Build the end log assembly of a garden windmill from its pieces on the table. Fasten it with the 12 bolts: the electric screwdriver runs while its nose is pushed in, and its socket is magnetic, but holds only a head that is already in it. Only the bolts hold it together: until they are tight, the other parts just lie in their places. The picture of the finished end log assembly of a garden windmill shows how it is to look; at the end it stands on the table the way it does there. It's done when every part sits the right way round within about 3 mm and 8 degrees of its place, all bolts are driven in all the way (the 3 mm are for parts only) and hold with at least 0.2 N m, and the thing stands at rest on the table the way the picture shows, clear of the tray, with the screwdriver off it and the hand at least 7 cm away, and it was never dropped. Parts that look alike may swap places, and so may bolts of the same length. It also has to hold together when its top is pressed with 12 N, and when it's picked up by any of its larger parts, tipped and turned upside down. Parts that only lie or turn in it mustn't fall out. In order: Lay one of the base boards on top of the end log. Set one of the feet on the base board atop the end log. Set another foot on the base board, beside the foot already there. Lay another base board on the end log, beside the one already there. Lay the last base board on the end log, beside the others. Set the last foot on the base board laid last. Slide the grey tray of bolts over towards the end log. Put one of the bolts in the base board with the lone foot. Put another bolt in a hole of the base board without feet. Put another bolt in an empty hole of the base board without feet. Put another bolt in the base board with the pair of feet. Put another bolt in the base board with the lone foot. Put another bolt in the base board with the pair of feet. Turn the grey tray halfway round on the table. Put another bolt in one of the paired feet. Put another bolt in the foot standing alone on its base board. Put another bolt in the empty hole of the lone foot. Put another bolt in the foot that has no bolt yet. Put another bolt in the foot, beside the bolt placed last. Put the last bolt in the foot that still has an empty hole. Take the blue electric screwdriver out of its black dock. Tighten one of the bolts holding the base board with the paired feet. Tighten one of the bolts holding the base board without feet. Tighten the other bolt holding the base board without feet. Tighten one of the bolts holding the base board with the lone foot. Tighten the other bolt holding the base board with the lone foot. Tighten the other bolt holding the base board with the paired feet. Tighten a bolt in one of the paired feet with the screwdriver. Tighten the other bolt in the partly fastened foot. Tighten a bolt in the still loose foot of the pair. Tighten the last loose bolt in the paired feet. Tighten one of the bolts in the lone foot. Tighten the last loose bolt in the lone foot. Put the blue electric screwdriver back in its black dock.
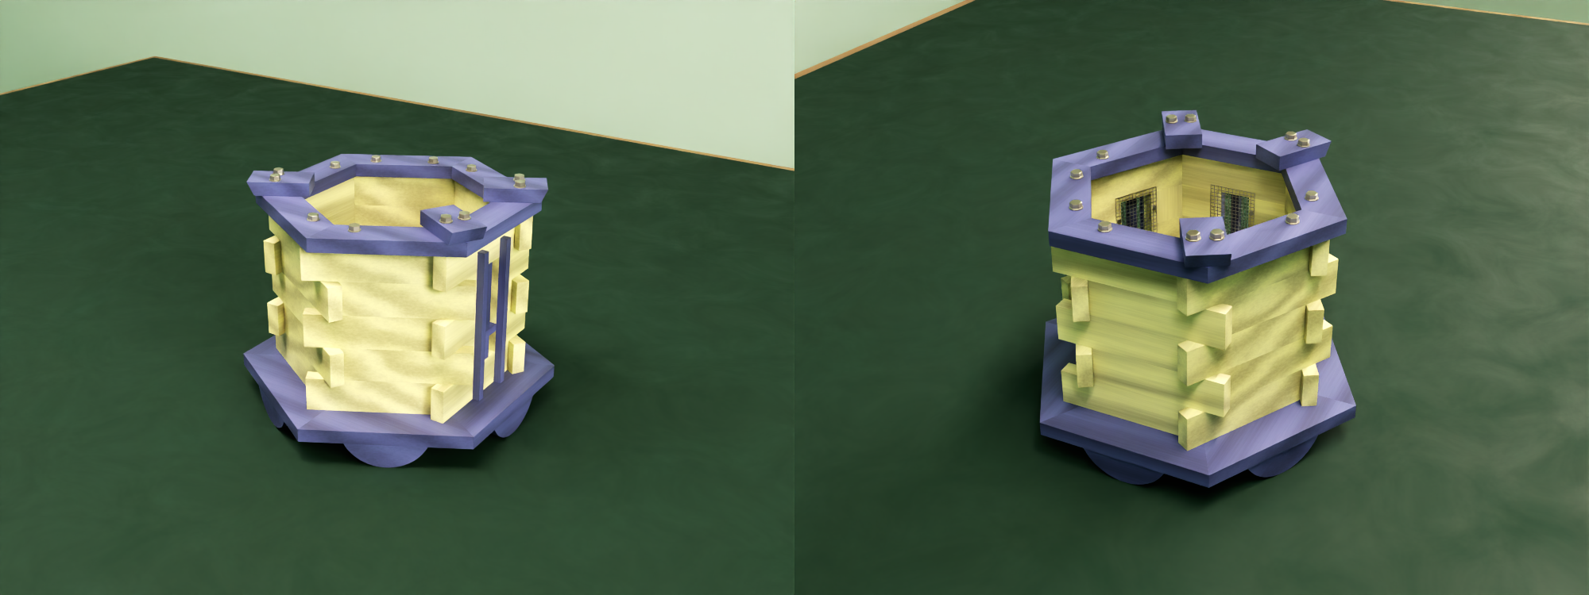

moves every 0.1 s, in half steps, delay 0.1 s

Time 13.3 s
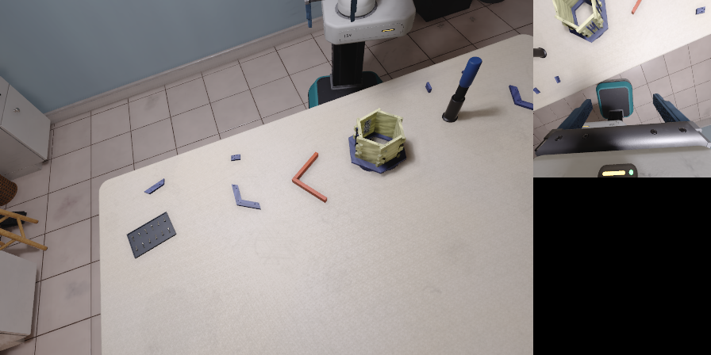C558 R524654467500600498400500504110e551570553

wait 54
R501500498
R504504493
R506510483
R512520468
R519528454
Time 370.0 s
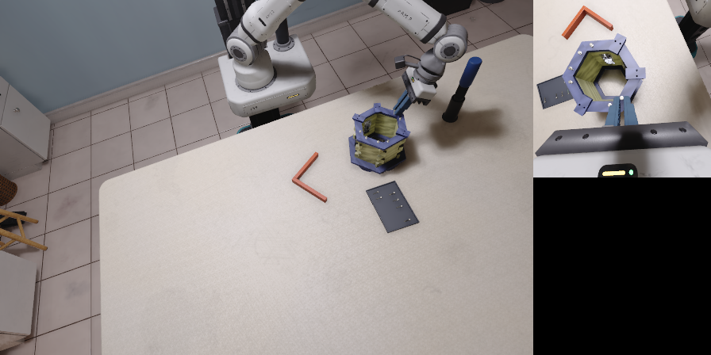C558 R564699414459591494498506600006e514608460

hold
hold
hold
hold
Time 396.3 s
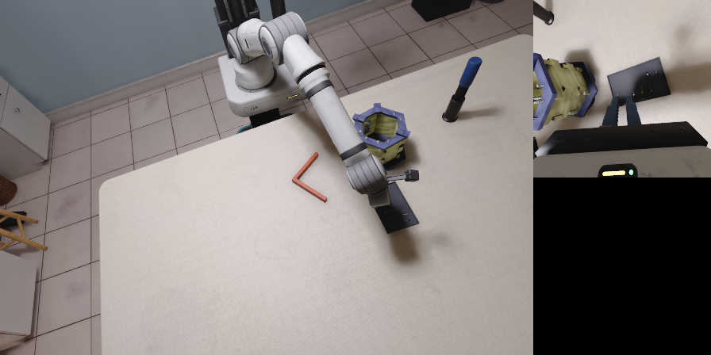C558 R547712360536588529492534406013e489625418

R482498495539576507500
R487502495541574508500
R490506497544572507500
R496512498546570508500
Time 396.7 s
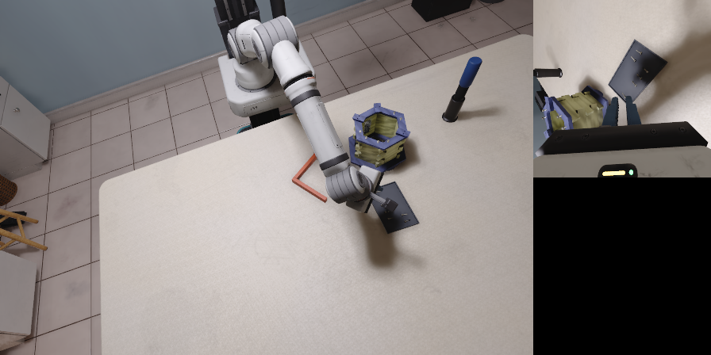C558 R545712357549581532445557439013e484626415

R498516499546570506500
R503518499548568507500
R503518499550568508500
R504520497553566507500
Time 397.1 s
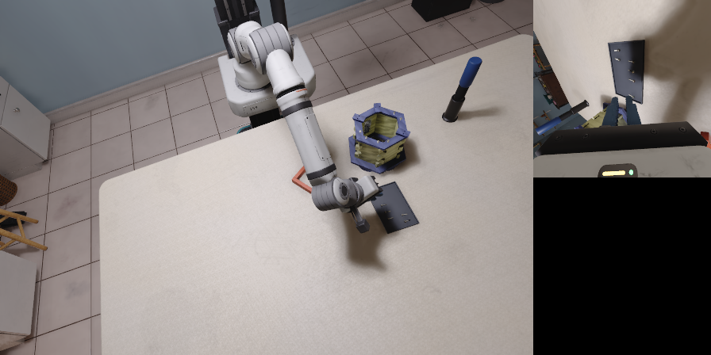C558 R545717355561573531424565497013e481628413

R501520498554566505500
R501522498555564506500
R503522499557564507500
R504520497557562507500
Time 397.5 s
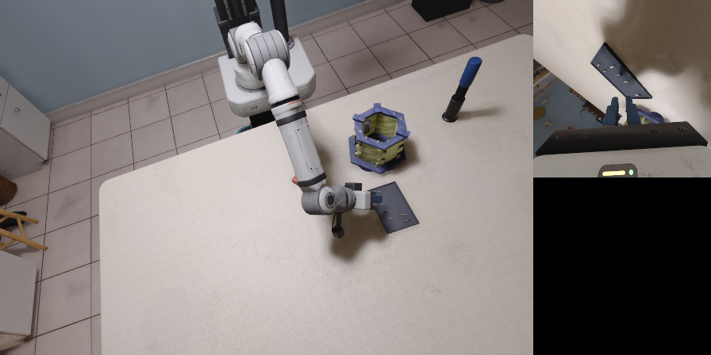C558 R544722354573563527435550557013e478630411

R504520497558560505500
R503520499558558505500
R501518498552552504500
R501514498542542501500
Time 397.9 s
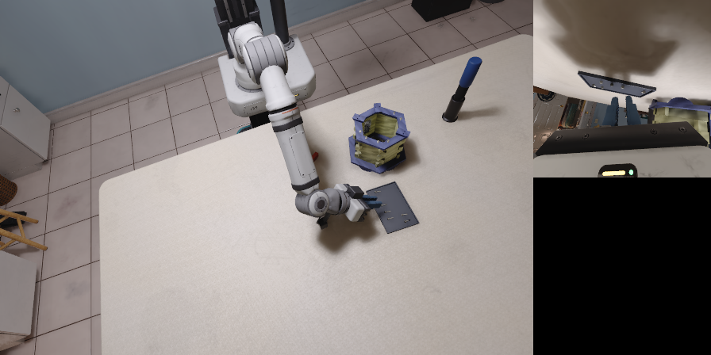C558 R544727353580557519467516593013e477631410

R499510497530528502500
R499506497520518501500
R500502500509510500500
hold
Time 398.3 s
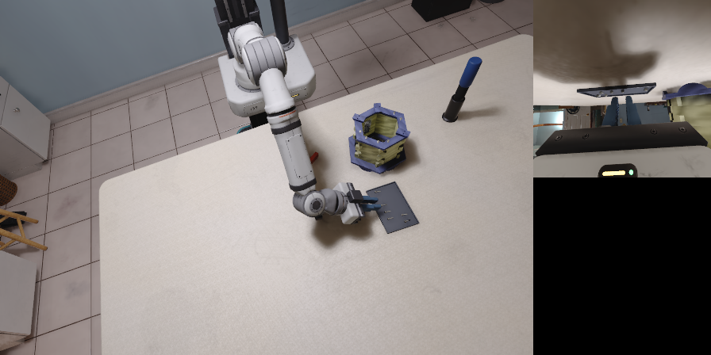C558 R543730353583554515482499598013e477632409

R500498500500500500500
R500500500
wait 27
R502500501
R506502501
